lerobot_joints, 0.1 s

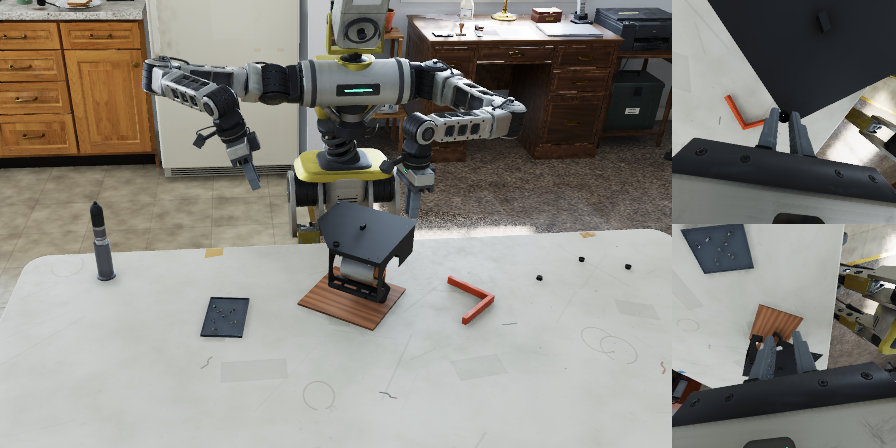R joints 131 75 -122 111 -62 82 -55, 382 -295 294, 1 34 -94, -100 4 0, 24. L joints 88 25 -83 94 -92 96 -13, 453 70 231, 0 0 -100, -99 -15 0, 15. Torso joints 422. Base. Camera 1886 -377 1037, -85 16 -49, 17 99 3
{"right_j1.pos": 131.0, "right_j2.pos": 75.1, "right_j3.pos": -122.4, "right_j4.pos": 110.6, "right_j5.pos": -62.0, "right_j6.pos": 82.0, "right_j7.pos": -55.5, "right_grip.pos": 22, "left_j1.pos": 87.9, "left_j2.pos": 25.0, "left_j3.pos": -82.7, "left_j4.pos": 93.6, "left_j5.pos": -91.6, "left_j6.pos": 96.2, "left_j7.pos": -12.9, "left_grip.pos": 14, "t1.pos": 422.0, "forward.pos": 0.0, "left.pos": 0.0, "turn_left.pos": 0.0}

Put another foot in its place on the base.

{"right_j1.pos": 131.0, "right_j2.pos": 75.1, "right_j3.pos": -122.4, "right_j4.pos": 110.6, "right_j5.pos": -62.0, "right_j6.pos": 82.0, "right_j7.pos": -55.5, "right_grip.pos": 22, "left_j1.pos": 86.8, "left_j2.pos": 24.3, "left_j3.pos": -83.5, "left_j4.pos": 93.2, "left_j5.pos": -92.7, "left_j6.pos": 95.0, "left_j7.pos": -12.7, "left_grip.pos": 0, "t1.pos": 422.0, "forward.pos": 0.0, "left.pos": 0.0, "turn_left.pos": 0.0}
